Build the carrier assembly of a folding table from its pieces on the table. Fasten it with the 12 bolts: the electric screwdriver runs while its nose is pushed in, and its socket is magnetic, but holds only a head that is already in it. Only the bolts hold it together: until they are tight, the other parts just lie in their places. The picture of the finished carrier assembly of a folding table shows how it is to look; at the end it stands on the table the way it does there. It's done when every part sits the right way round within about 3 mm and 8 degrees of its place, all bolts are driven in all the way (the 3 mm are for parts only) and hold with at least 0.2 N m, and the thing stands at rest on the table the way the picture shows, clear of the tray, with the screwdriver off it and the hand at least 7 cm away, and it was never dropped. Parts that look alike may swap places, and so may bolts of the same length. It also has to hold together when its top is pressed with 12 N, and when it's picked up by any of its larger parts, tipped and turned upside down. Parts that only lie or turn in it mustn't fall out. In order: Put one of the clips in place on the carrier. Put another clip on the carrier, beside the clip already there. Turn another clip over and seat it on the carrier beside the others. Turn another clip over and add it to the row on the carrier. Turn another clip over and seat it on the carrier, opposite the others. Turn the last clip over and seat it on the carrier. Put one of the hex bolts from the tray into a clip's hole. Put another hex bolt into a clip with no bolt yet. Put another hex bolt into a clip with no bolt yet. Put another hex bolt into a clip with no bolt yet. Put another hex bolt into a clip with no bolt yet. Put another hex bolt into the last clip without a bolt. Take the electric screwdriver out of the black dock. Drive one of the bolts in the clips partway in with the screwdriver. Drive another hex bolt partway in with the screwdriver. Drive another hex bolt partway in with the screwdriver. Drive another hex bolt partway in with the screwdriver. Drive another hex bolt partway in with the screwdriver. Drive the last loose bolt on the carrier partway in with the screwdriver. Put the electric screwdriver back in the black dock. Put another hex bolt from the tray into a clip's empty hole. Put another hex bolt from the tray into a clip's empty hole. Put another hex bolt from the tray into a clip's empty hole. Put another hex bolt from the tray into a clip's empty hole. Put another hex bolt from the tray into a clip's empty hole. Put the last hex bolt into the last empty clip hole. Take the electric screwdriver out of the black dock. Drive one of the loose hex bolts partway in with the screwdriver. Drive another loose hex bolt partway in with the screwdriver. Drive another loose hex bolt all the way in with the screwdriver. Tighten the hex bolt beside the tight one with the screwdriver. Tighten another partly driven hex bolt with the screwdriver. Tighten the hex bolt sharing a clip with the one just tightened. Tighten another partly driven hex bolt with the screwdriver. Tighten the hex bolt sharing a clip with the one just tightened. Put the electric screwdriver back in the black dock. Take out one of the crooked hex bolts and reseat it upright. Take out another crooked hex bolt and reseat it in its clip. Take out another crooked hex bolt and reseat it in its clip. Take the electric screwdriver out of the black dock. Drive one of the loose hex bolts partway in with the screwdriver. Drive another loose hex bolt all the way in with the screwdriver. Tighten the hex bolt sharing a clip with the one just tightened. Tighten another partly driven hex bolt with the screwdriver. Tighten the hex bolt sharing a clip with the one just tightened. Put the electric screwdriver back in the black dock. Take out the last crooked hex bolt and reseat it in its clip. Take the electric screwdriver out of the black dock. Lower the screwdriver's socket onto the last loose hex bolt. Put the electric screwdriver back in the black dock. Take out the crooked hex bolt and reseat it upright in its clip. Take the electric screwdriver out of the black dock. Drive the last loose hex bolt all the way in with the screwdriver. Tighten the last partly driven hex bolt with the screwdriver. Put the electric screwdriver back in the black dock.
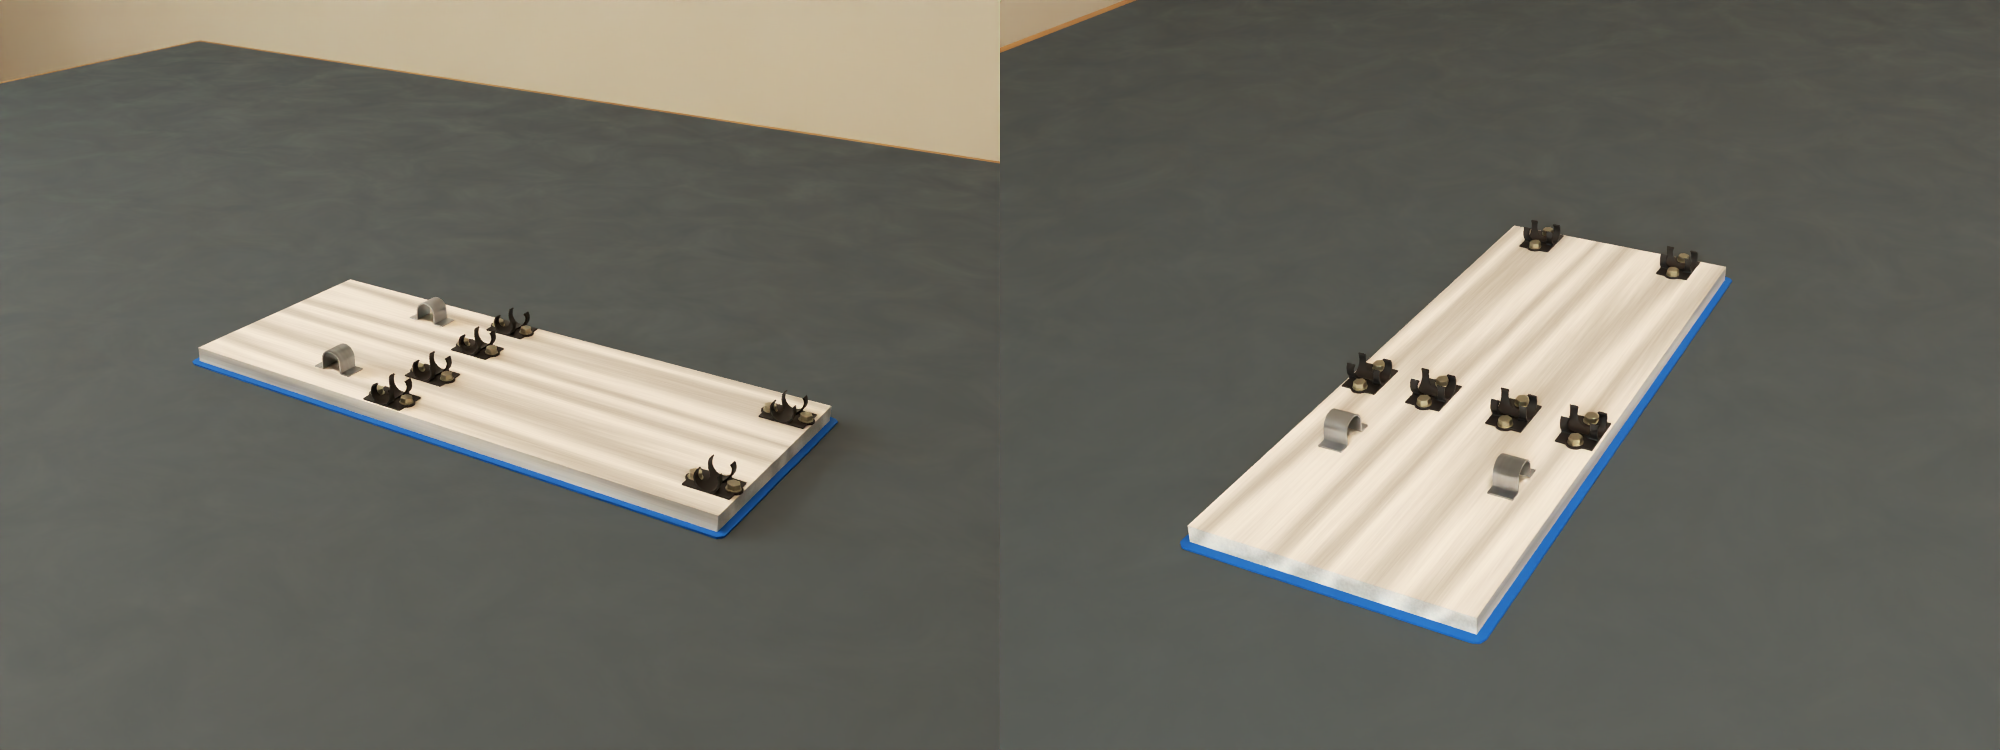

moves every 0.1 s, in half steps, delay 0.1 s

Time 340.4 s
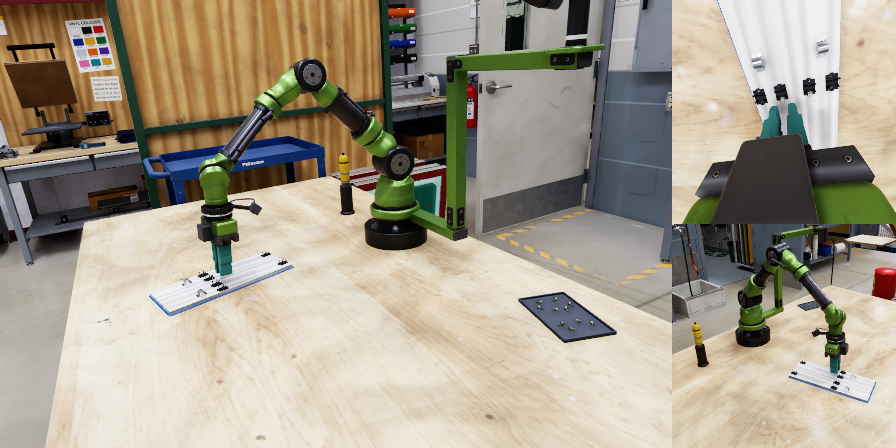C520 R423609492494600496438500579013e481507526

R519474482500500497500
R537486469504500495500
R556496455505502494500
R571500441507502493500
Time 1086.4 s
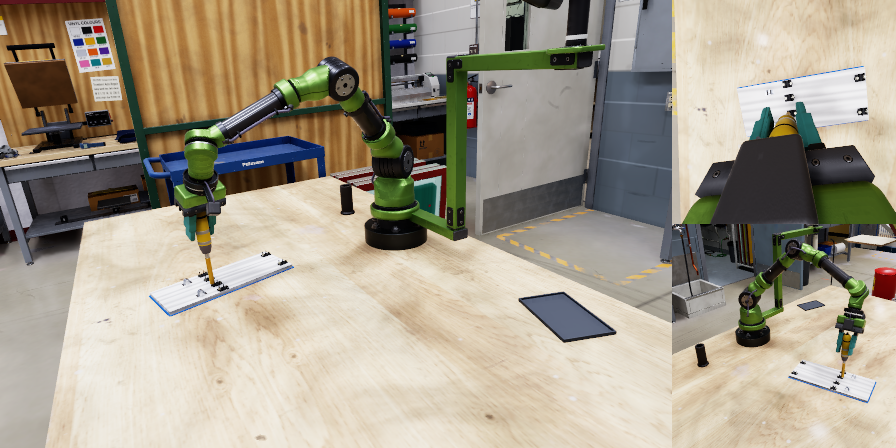C520 R414586491473590535576498565034e497509500

hold
hold
hold
hold
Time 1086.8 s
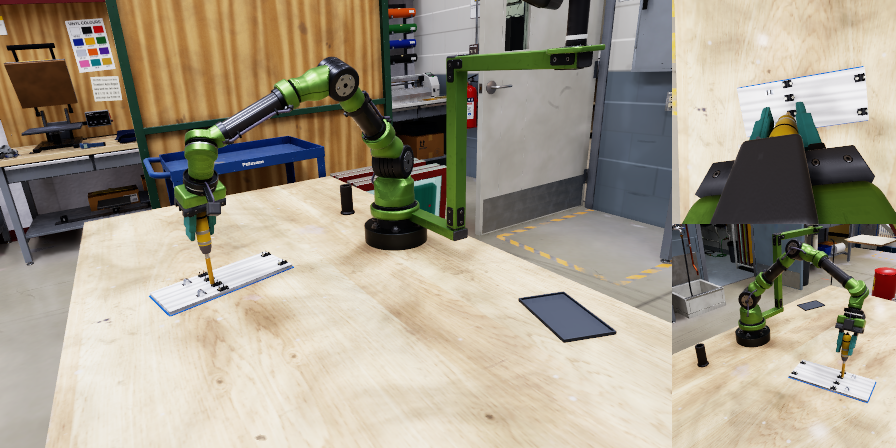C520 R414586491473590535576498565034e497509500

hold
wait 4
R500502500
R500502503
R500500503
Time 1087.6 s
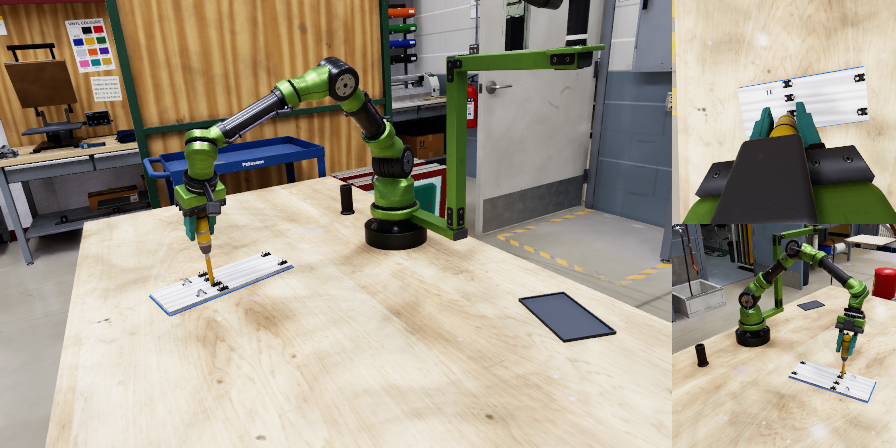C520 R414586491473590534576498565034e497509501

hold
R500496500
hold
R500494500
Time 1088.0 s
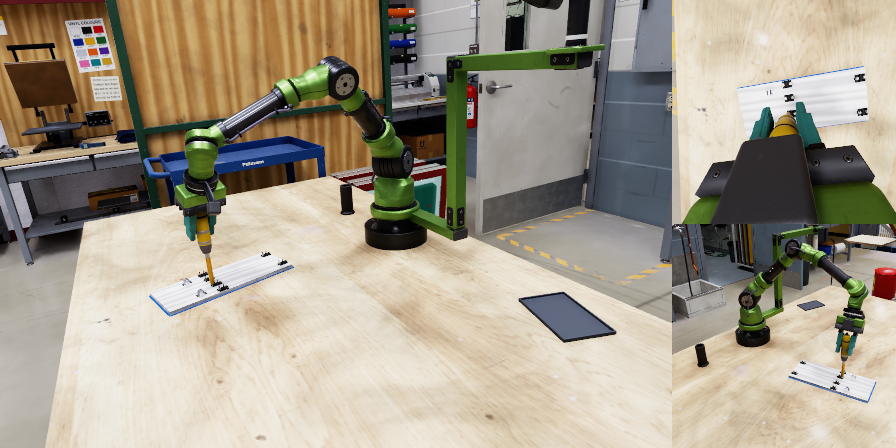C520 R414586491473590534576499565034e497509501

R500494500
R500494500
R500494500
R500492500
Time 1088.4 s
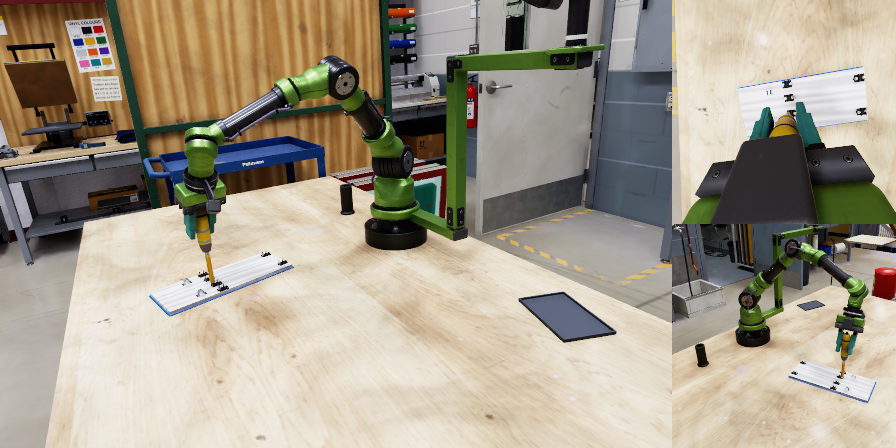C520 R414585491473590534576499565034e498509501

R500492500
R500492500
R499490498
R496492491
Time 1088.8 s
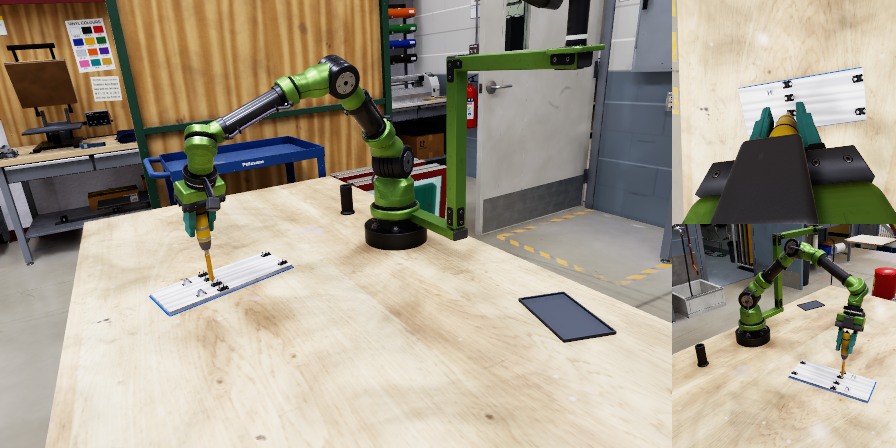C520 R414583491473590534576499565034e498508501

R492496481500502500500
R489500478
R490502483500502500500
R495500489
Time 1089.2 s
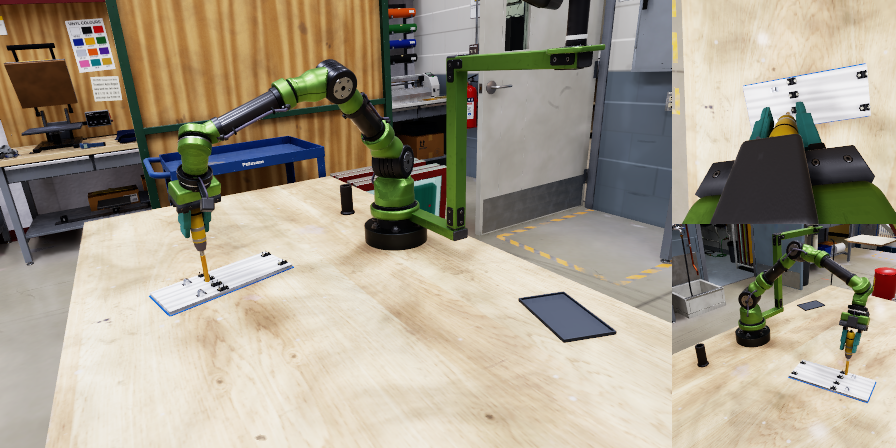C520 R412583487473590534577499564034e496511499

hold
hold
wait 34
R504500495
R507500490
